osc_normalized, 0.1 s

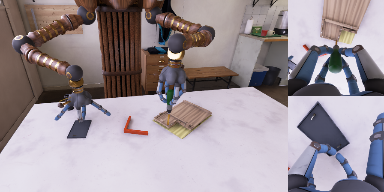R 598 -286 27, 0 0 -100, -100 4 0, 4, tips 0 -12 163, 143 0 160, 0 12 163, -146 0 157. L 744 178 191, 0 -2 -100, -3 100 -2, 30, tips 0 25 178, 26 0 178, 1 -24 178, -23 0 178. Base. Camera 1467 -108 629, -86 18 -48, 19 98 1

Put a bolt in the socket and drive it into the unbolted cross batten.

[0.000, 0.000, 0.000, 0.000, 0.000, 0.000, 0.95, 0.000, 0.000, 0.000, 0.000, 0.000, 0.000, 0.000, 0.000, 0.000, 0.000, 0.000, 0.000, 0.000, 0.000, 0.000, 0.000, 0.000, 0.000, 0.85, 0.000, 0.000, 0.000, 0.000, 0.000, 0.000, 0.000, 0.000, 0.000, 0.000, 0.000, 0.000, 0.000, 0.000, 0.000]
